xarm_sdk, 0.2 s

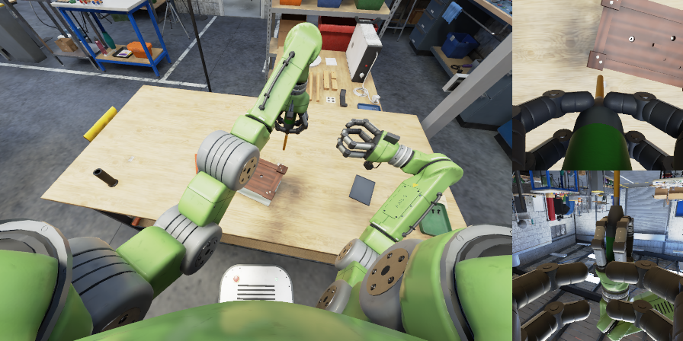R 501 -256 417, 57 82 0, -82 57 0, 13, tips 18 -14 131, 18 14 131, -18 15 131, -18 -14 131. L 561 -109 368, 0 -3 -100, 24 97 -3, 7, tips 19 12 129, 18 -11 130, -18 -6 129, -18 10 129. Base. Camera 104 -3 808, 54 1 -84, 1 -100 0
right.set_servo_cartesian([501.1, -256.0, 417.3, -114.4, 89.8, -59.2])
right.set_gripper_position(86)
right.move_thumb(18.4, -14.5, 130.7)
right.move_index(18.4, 14.3, 130.6)
right.move_middle(-18.4, 14.7, 130.7)
right.move_ring(-18.4, -14.4, 130.6)
left.set_servo_cartesian([561.4, -108.7, 367.7, -178.4, 0.4, 165.9])
left.set_gripper_position(45)
left.move_thumb(18.8, 11.8, 129.1)
left.move_index(18.4, -10.9, 130.1)
left.move_middle(-18.4, -6.5, 129.0)
left.move_ring(-18.4, 9.6, 128.9)
base.move(0.0, 0.0, 0.0)

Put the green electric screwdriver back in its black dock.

right.set_servo_cartesian([501.0, -256.9, 417.3, -108.1, 89.7, -52.8])
right.move_thumb(18.4, -14.4, 130.9)
right.move_index(18.4, 13.9, 131.0)
right.move_middle(-18.4, 14.8, 130.7)
right.move_ring(-18.4, -14.6, 130.7)
left.set_servo_cartesian([561.5, -109.7, 368.8, -178.4, 0.4, 165.9])
left.set_gripper_position(0)
left.move_thumb(18.6, 0.0, 120.3)
left.move_index(18.4, 13.1, 106.1)
left.move_middle(-18.4, 8.5, 118.9)
left.move_ring(-18.4, -12.4, 111.9)
base.move(0.0, 13.3, 0.0)
